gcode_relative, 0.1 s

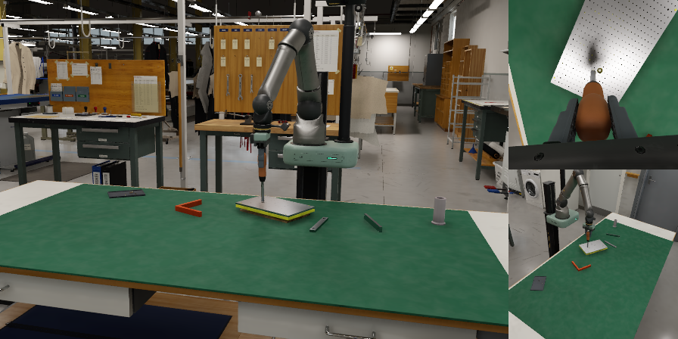R 461 -123 181, 0 1 -100, 100 7 0, 34. Base. Camera 2297 287 532, -95 -23 -20, -24 97 1

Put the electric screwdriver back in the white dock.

G91 G1 X-0.4 Y0.9 Z3.3 A0.0 B0.0 C0.0 S0.5
